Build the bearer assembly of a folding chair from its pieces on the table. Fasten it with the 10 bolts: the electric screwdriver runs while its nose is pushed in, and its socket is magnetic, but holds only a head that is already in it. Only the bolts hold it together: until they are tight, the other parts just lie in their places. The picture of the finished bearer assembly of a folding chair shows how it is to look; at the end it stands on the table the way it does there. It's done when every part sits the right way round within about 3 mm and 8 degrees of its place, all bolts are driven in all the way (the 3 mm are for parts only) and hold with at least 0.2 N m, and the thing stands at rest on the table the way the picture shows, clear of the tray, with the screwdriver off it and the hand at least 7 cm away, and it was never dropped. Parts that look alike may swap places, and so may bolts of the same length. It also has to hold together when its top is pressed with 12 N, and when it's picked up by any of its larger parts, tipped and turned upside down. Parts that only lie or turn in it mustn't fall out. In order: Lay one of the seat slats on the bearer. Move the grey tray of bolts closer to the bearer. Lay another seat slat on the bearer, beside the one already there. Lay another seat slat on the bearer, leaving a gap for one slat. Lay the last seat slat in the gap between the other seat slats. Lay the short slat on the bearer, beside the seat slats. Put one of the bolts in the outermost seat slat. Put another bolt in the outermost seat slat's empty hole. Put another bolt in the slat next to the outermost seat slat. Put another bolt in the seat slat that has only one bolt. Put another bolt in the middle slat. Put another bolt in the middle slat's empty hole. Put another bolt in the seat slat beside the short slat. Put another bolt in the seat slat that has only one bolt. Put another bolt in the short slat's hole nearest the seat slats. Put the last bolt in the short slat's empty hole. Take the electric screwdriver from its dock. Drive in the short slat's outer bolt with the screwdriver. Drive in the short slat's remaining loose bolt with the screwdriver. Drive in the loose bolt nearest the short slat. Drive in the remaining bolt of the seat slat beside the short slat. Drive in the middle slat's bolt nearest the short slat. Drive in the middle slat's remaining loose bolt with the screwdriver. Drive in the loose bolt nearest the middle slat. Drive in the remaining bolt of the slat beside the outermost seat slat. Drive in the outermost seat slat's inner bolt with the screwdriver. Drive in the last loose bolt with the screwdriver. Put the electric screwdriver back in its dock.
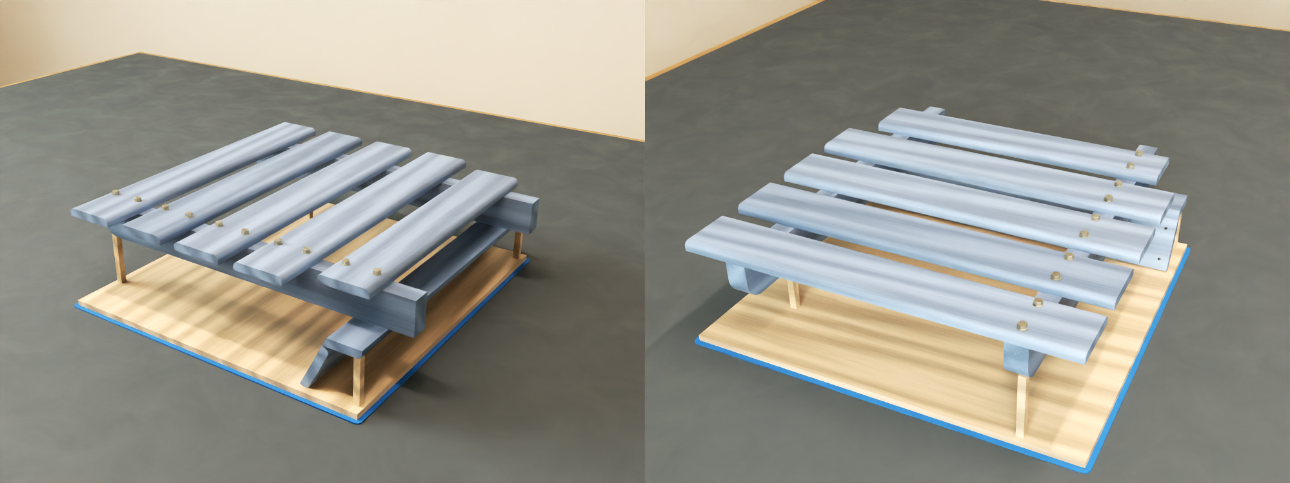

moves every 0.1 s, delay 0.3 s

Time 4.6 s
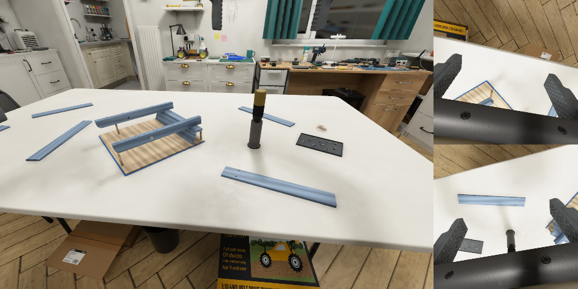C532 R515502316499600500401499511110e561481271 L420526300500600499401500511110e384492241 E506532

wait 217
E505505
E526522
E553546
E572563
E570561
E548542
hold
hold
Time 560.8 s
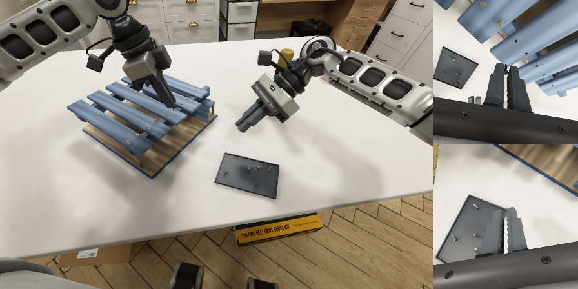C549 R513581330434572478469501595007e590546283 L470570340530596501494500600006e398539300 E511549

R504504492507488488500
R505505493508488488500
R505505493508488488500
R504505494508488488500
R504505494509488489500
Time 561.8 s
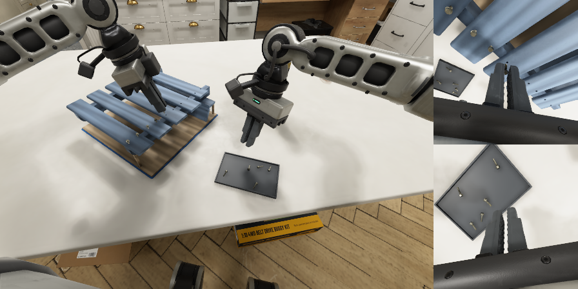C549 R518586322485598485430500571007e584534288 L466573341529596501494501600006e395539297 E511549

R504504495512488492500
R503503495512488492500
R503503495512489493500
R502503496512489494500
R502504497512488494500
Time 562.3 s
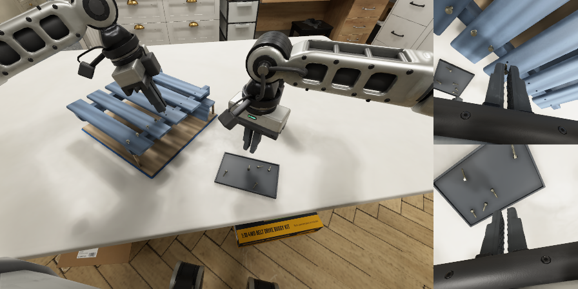C549 R520588320501600502417500555007e584531288 L466573341529596501494501600006e395539297 E511549

R502506497512489495500
R501510497509492496500
R500511498506495498500
R499507499503497499500
hold
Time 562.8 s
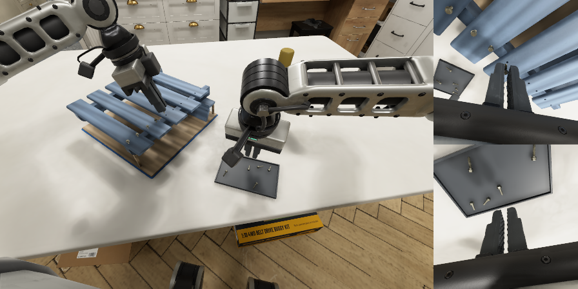C549 R521590318510596526407499537007e585529287 L466573341529596501494501600006e395539297 E511549

R500500500
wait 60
R500501500
R500506500 L501503502
R500511500500501500500 L502506503
R500513500 L502507502
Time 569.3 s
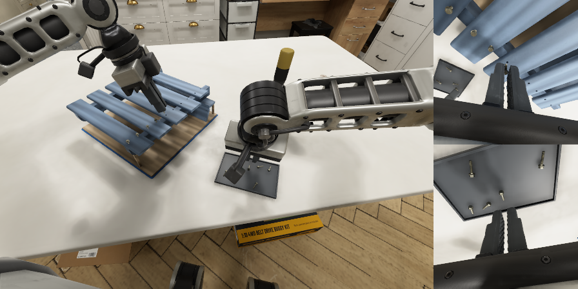C549 R521593317510594532405499532007e585530287 L466573341529596501494500600006e395539297 E511549

R501512499e499503500 L501505500
R501509499 L500503500e500502499
R500507500
R500505500
hold
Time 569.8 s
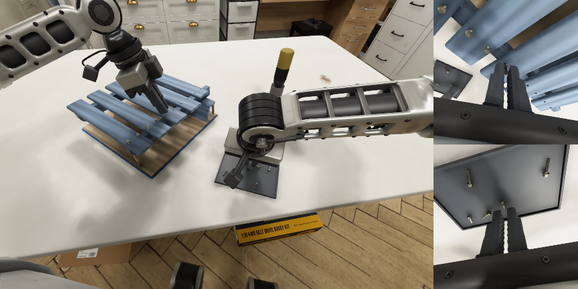C549 R521599317511594532406500533007e585533288 L467576341529596501494500600006e395540297 E511549

R500501501500500500497
hold
hold
hold
R501501500500500500497
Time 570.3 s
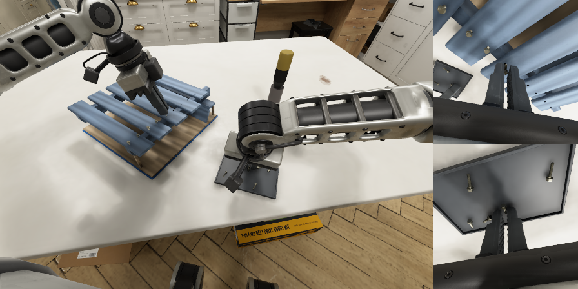C549 R521601317511594532406500533005e585534288 L467576342530596502494500600006e396541297 E511549

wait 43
L500504500
hold
L500503500
hold
L499503499
L499503500
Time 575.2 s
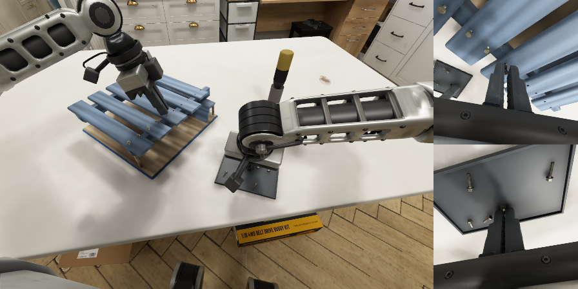C549 R521601317510594532406499533002e585534288 L467576341530595502494500600006e396541297 E511549

L500503501
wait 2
L501503501
L502503500
L501502499
hold
L499503498
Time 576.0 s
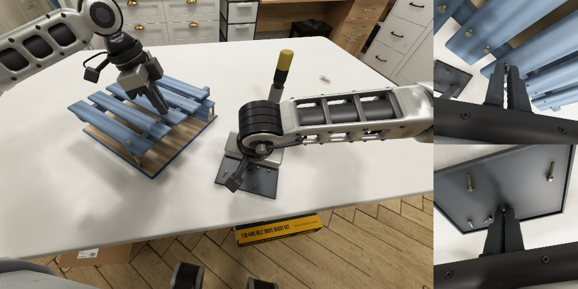C549 R521601317510594532406499533002e585534288 L467576342529596502494500600006e396541297 E511549

hold
L498503498
L497503499
hold
hold
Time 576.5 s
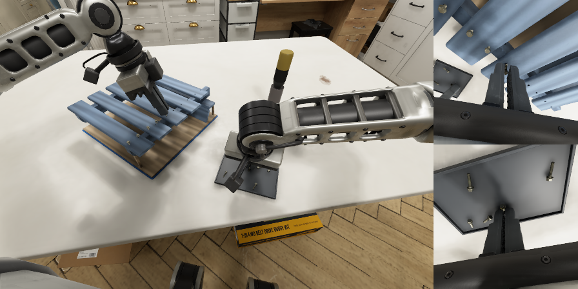C549 R521601317510594532406499533002e585534288 L467576341530595502494500600006e395541297 E511549

L500501501
L500502501
L500502501501500500500
L500502500
L500503500
L500503500
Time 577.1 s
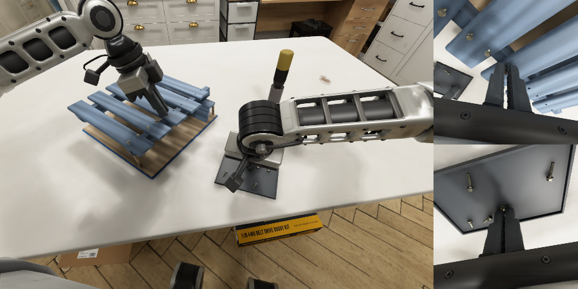C549 R521601317510594532406499533002e585534288 L467577341529596501494501600006e395541297 E511549

L500503500
L499503501
L499504501
hold
L500505500
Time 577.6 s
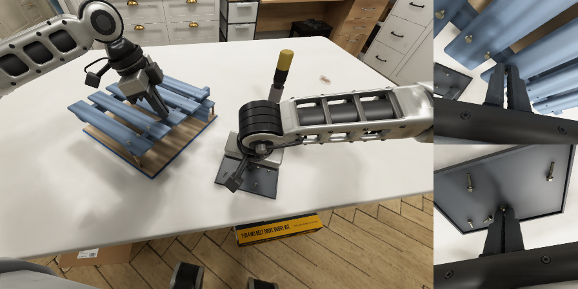C549 R521601317510594532406499533002e585534288 L467578341530595502494500600006e395542296 E511549

L500504500
L500504500499500500500
hold
L500500500500500500500
hold
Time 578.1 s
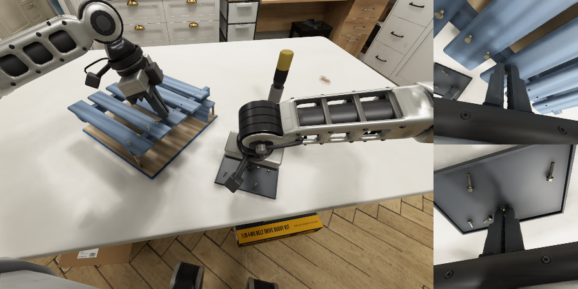C549 R521601317510594532406499533002e585534288 L467578341530595502494499600006e395542296 E511549

R500500500
hold
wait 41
R499493501498502501500
R499485502495504502500 L500500500499500500500
R498483503491507503500
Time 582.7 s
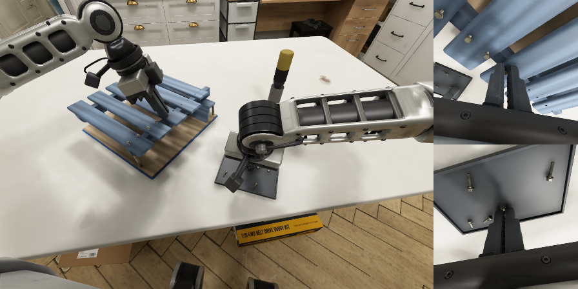C549 R521601317510594532406499533002e585534288 L467578341530595502494500600006e395542296 E511549

R497487504488511504500 L500500500500500500514
R495490504487512506500 L500500500500500500506
R495493504487512507500
R495494504487512508500
R494494504488513508500
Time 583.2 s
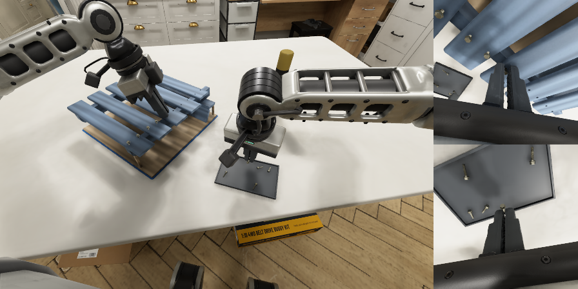C549 R520594318507599514412500547002e584532288 L467578341530595502494500600012e395542296 E511549

R494495504488513509500
R494495505488512509500
R495495506489512510500 L500493500
R494495505490512510500 L500486500
R494494506490513511500 L500482500
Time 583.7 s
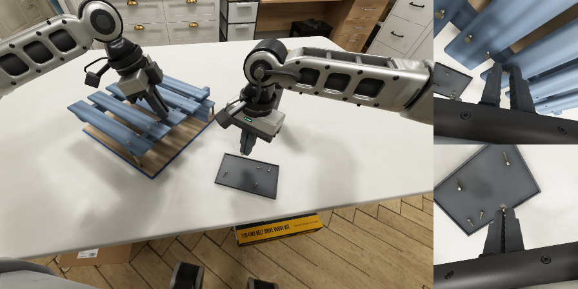C549 R517590321492599491425500566002e583535288 L467578341530595501494501600012e395542296 E511549

R493494507490513511500 L500483500
R492494507491512512500 L500489500
R492494507491512512500
R493494508492513513500
R493494508492513513500
